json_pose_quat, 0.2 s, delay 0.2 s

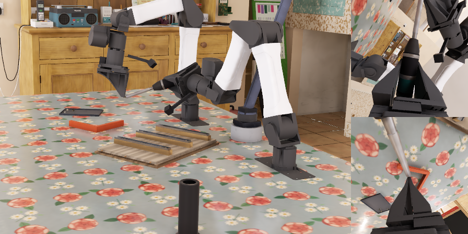R 326 -267 117, 17 9 -98, 50 85 17, 1. L 192 -196 158, 17 -98 9, 44 16 88, 34. Camera 938 1542 473, -40 -89 -22, -92 40 2
{"right": {"position": [0.326, -0.267, 0.117], "rotation": [0.073, 0.263, 0.960, 0.067], "gripper": 0.001}, "left": {"position": [0.192, -0.196, 0.158], "rotation": [0.729, 0.639, 0.219, -0.113], "gripper": 0.034}}

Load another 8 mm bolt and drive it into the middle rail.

{"right": {"position": [0.326, -0.268, 0.119], "gripper": 0.000}, "left": {"position": [0.191, -0.197, 0.159], "rotation": [0.730, 0.638, 0.217, -0.113], "gripper": 0.024}}
